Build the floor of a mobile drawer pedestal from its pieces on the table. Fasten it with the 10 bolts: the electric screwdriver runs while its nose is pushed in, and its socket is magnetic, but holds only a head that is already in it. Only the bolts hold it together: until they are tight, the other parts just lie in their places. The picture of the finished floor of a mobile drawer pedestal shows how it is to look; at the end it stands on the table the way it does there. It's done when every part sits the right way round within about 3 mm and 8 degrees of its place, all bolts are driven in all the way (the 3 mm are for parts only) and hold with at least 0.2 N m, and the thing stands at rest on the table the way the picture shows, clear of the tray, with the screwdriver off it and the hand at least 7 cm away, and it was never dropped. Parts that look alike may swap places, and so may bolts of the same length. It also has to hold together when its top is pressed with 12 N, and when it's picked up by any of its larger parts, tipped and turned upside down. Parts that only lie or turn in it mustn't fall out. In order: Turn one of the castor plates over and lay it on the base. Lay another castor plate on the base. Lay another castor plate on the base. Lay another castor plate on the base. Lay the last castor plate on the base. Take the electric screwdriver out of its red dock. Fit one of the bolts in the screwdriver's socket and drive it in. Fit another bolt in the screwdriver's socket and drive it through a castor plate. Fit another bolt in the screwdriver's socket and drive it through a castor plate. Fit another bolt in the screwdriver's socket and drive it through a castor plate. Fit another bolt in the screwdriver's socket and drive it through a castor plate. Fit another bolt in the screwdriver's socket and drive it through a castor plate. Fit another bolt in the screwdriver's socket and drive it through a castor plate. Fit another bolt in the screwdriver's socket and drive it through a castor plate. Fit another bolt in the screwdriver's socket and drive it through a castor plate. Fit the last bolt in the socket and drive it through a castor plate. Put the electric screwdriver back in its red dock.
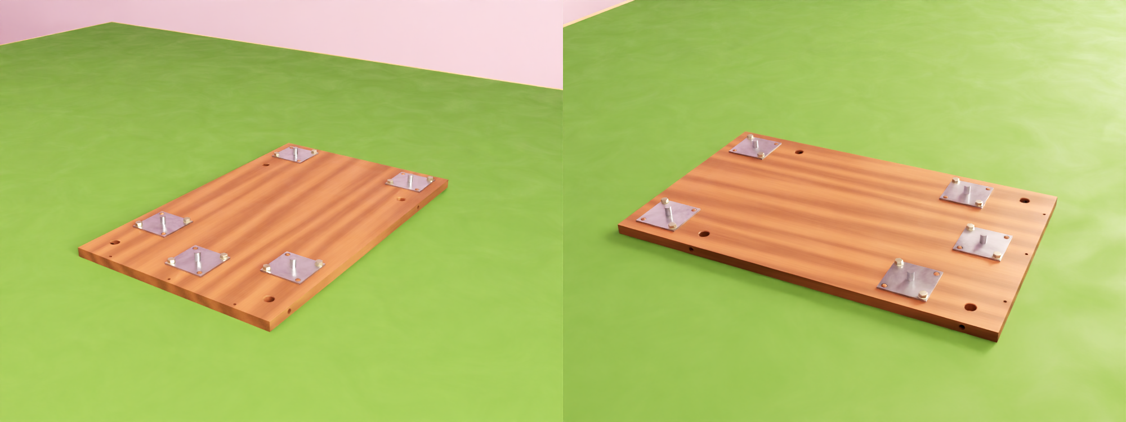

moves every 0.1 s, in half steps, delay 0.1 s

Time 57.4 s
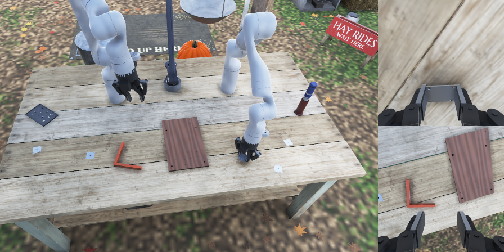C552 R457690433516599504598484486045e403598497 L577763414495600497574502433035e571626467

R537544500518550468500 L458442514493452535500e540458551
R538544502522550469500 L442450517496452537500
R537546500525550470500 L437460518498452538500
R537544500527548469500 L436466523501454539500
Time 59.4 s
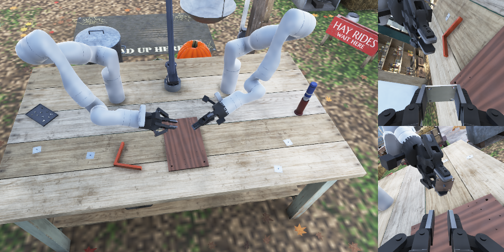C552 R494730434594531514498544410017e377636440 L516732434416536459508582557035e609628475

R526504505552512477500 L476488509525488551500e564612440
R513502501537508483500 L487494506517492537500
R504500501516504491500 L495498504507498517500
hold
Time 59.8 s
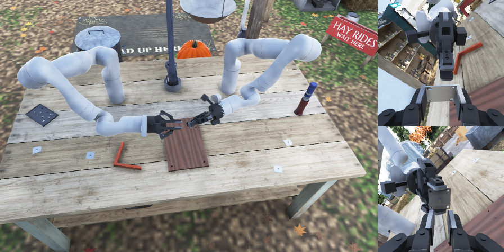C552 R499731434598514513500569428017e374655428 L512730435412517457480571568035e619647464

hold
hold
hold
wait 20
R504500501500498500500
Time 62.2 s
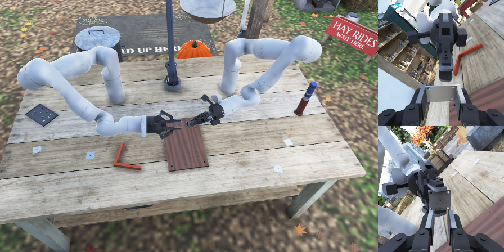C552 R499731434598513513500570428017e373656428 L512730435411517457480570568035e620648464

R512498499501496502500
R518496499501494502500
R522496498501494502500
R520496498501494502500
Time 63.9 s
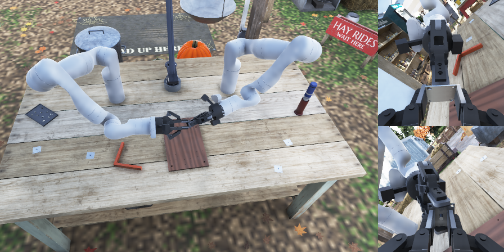C552 R507730434597515520504570429010e382655426 L512730435411517457480570568035e620648464

hold
hold
hold
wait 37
L500500500500500500516
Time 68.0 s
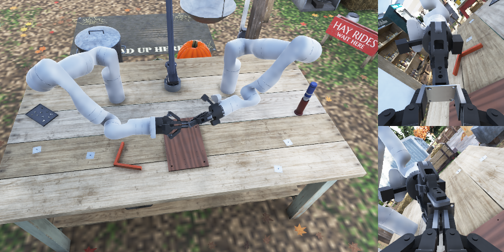C552 R507730434597515520504570429004e382655426 L512730435411517457480570568035e620648464

hold
hold
hold
R496498499492498502500 L504502501
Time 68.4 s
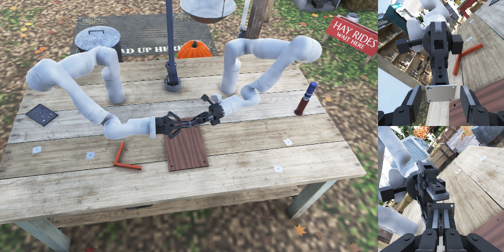C552 R507730434597515520504570429004e382655426 L512730435411517457480570568052e620648464

R487496498472494510500 L514502504
R481496493455490517500 L527506507499500498500
R483506484448488521500 L542508509495502489500
R487516477448484521500 L559512504490502480466
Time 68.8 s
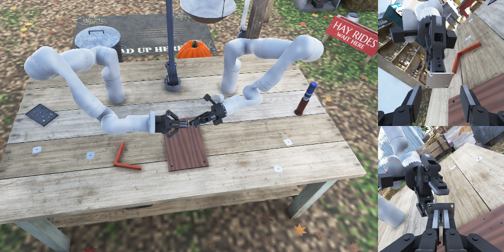C552 R504730433594527520503552415004e383646430 L516731437411518457481571568052e622648465

R493522475448480521500 L574514497488506474500
R499524475448478521500 L584516488487508468500
R504526476448476523500 L592518480483510463500
R505526474450472523500 L594520473483514461500
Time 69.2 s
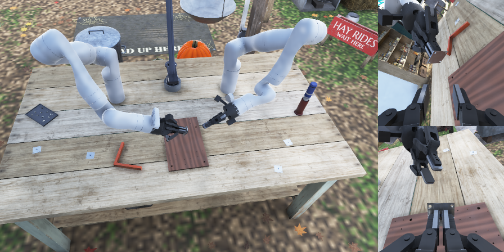C552 R503734428586549518511516402004e391634437 L532734436415531458499580561022e624636477

R507526475452470522500 L597522468482516457500
R507526473453468524500 L596524466480518454500
R509526474453464526500 L594522465482522451500
R509524474455462525500 L592520465483526449500
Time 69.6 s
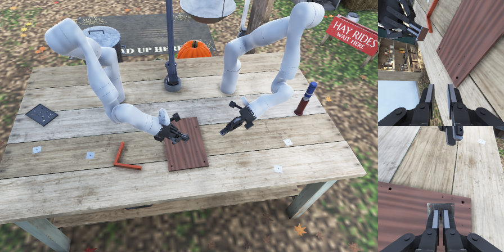C552 R505740422572568515534485407004e404627442 L553738429423551462532582547018e620625486

R508526477460460526500 L590520464483530449500
R508528477462458527500 L589522462483534449500
R509530479464456527500 L590522464485536448500
R509530479466454528500e588502523 L590522464488538449500
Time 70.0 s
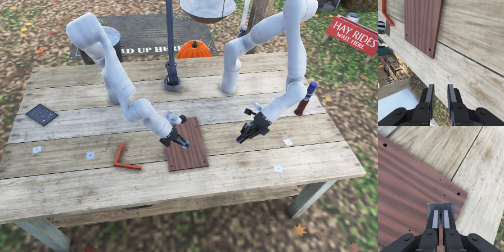C552 R506746417553584512564469430004e420624446 L572743422438573470568568525018e611619488

R509532479471454529500 L589522462492542450500
R509532481473452529500 L591522461495542454500
R508534483475452528500 L591520463498542455500
R508536485479452529500 L594522465498542457500
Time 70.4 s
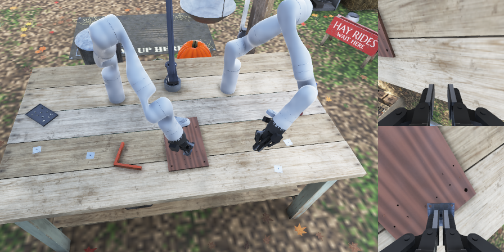C552 R508752412532594508589473464004e437626449 L592747414459589480591541497018e605620482

R505538490482452530500 L588520466501542460500
R503536497486452531500 L585524471504540463500
R504530501488452531500 L573524473506538469500
R502520501491460526500 L560526477506536471500
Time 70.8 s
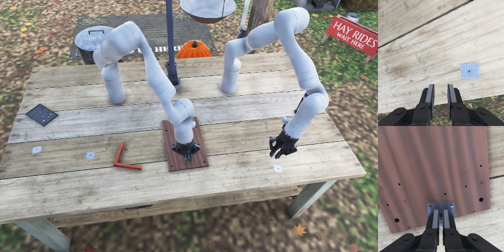C552 R510758410512599504599488497004e452632450 L609751408478597489594518472018e601625474

R501512502496478516500 L539530483507532475500
L521530488508528477500
R499502502 L509526495507524481500
L499518498505518488500
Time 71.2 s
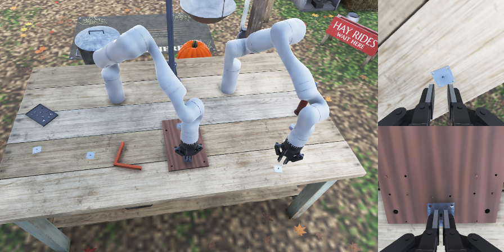C552 R510760410499600501599500516004e459637452 L619757405496600498586503449018e598632466

L498510499502508493500
hold
hold
hold
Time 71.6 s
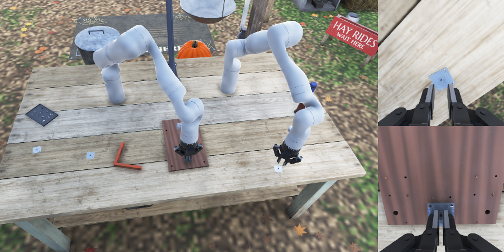C552 R510761410500600501599500515004e459636452 L619759404500600500583500445018e595633464

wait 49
L500502500
R500504500e505500503 L499512498
R500510500 L499522498
R501514502 L499530496
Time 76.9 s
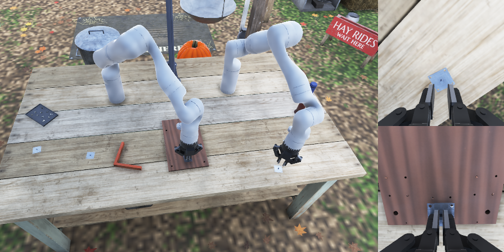C552 R510761410500600501599500515004e460637452 L619760404500600499583500445018e595633463

R501516502500498500500 L498528494
R500514500 L498524492
R500514500 L498520494
R500510500 L499516496
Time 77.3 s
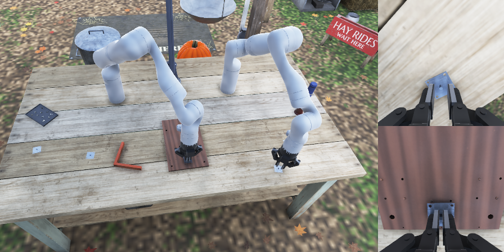C552 R510764411499600501599500516004e460638451 L619766403500600500583500445018e596637461

R500510500 L499512498
R500508500 L500508500
R500508500 L500504500
R500504500
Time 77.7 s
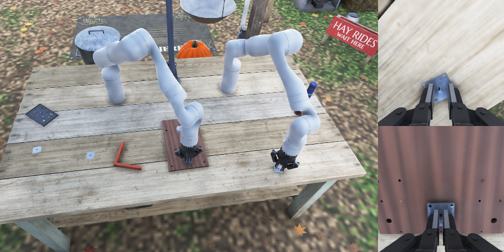C552 R510766411500600501599500516004e461639450 L619768403500600500583500445018e596639459

R500504500
R500504500
R500504500
hold
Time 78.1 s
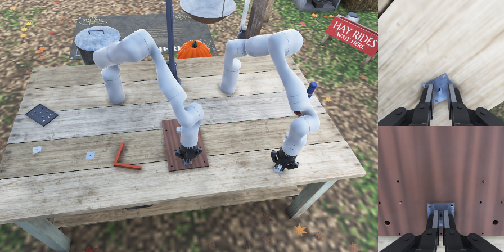C552 R510767411500600501599500516004e461640450 L619769403500600500583500445018e596639459

R500504500 L500500500500500500482
hold
hold
hold
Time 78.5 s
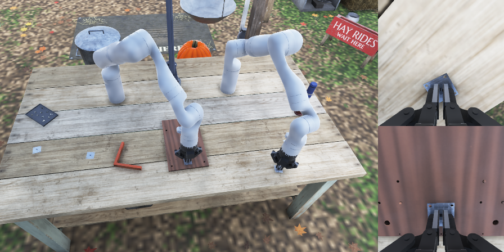C552 R510767411500600501599500516004e461640450 L618768403500600500583500445004e596639459

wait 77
R500504500500500500514
R500504500500500500512
hold
R500502500
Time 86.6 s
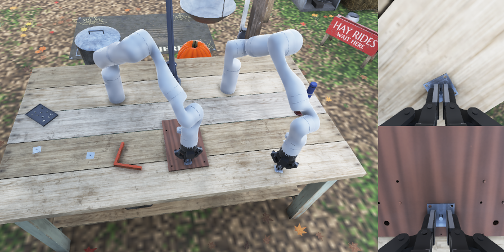C552 R510767410499600501599500516020e461640450 L619769403500600500583500445004e596639459

R498498501 L500496500
R498488501 L500486500
R496474501 L496474499
R487456499499504498500 L488460501500496500500
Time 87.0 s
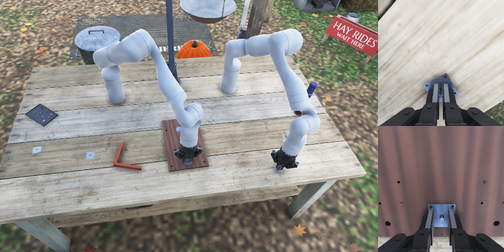C552 R510767411499600501599500516018e461639450 L618768403500600500583500445004e596638460

R470454502502508499500 L471454506500490500500
R442462502500512500500 L443460512500482500500
R422474504500516500500e454452520 L420474519502474499500
R405484504500520500500 L409486522502466499500
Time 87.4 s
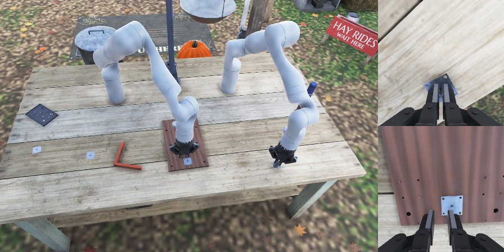C552 R503758411500600501599500511018e455632453 L612759404500600499587500451004e591632464

R402490505500522500500 L408490520500460500500e420476512
R408494506502524499500 L408496520500458500500
R412496504502526499500 L411496517500458500500
R413496502500528500500 L418496517502456499500e422490512
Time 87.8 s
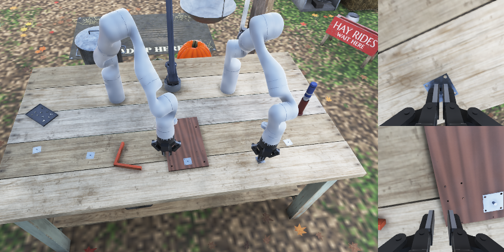C552 R486756412500600501600500497018e444623456 L595757408500600500597500474004e575626466

R418496503500528500500 L423498516502456499500e409496509
R414496504501530502500 L419496515500454500500e394502514
R405498504501532502500 L412496519500446500500e381508520
R401498503500536500500 L404498521500442500500e370518525
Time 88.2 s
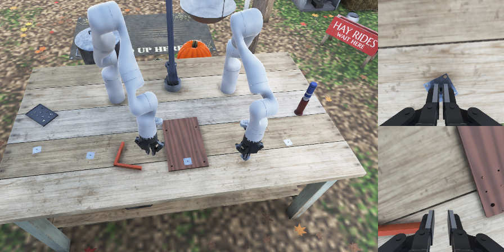C552 R465755413500600501596500474018e435618459 L575756412500600500599500512004e556625469

R400500506500538500500 L403496517501440498500e367526530
R402498505500538500500 L405496517502442499500e370536533
R400498506500538500500 L404496519500444500500e372544539
R399496504500538500500 L406498521500446500500e375554542
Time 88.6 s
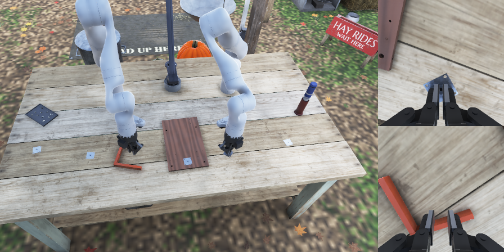C552 R443755414501600501586500448018e425614461 L555755416501600500585500553004e528630475

R398498508500538500500 L406500519502448499500e382564544
R400498508500536500500 L413504517502452499500e401562541
R400500508502536501500 L420508512500458500500
R402500507501534502500 L439516511500464500500
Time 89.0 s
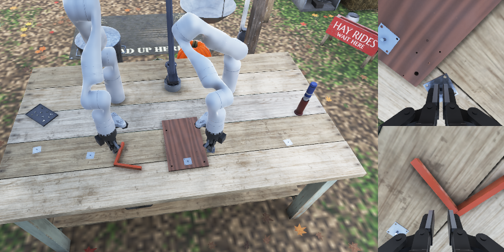C552 R421754415501600500568499426018e416611463 L535754420501600500557500582004e504642485

R404500505500532500500 L460526507500468500500
R412502504500528500500e468500499 L481528506501476502500e489514499
R422504504500524500500 L492522502501484502500
R439510505500522500500 L499514498500492500500
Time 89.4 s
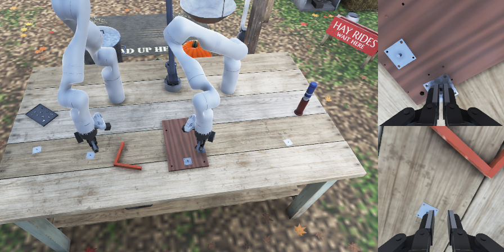C552 R401754416501600500548500412018e408611463 L525759422501600500536500593004e497647489

R451518504501520502500
R471524502501514502500
R486522502500510500500
R498514501
